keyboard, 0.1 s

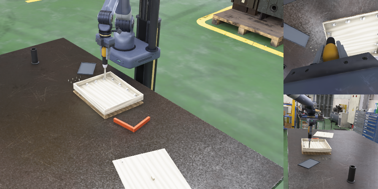R -158 876 1768, -1 100 0, 71 0 -70, 36. Base. Camera 1062, 3 54 84, 100 -5 0

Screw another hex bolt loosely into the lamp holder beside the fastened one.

> r1 x36
